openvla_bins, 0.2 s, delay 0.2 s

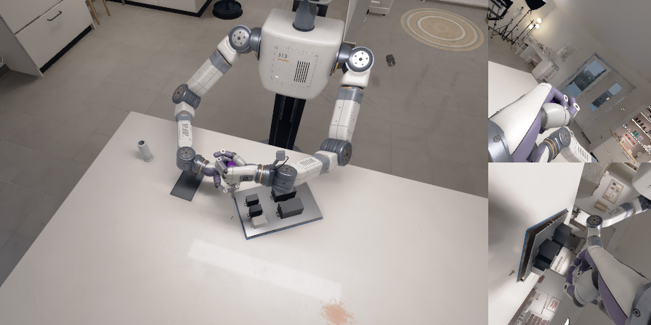R -38 112 1022, 47 83 -30, 87 -39 29, 0, tips 18 41 105, 19 54 107, 7 44 67, -10 41 60, -22 41 54. L -84 -28 855, -68 -61 40, 72 -48 50, 0, tips 36 -65 101, 20 -37 69, 6 -35 70, -9 -30 67, -21 -28 67. Base. Camera 1784, 2 -56 -83

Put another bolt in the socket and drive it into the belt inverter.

128 136 123 128 128 130 0 128 128 128 128 128 128 128 128 128 128 128 128 128 128 128 128 128 128 128 128 128 0 128 128 128 128 128 128 128 128 128 128 128 128 128 128 128 128 128 128
